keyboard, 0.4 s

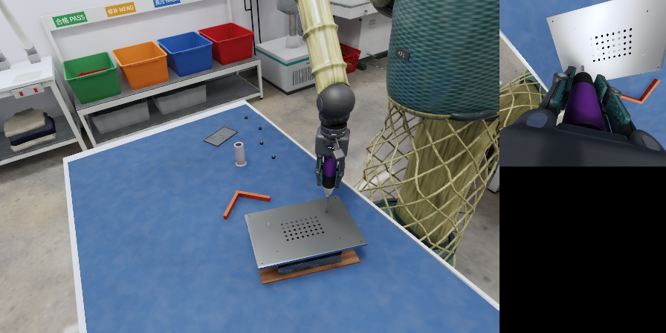R 169 596 692, -1 100 0, -95 0 30, 34. Base. Camera 831, -6 61 79, 100 9 0

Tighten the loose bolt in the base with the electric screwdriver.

> r5 x10
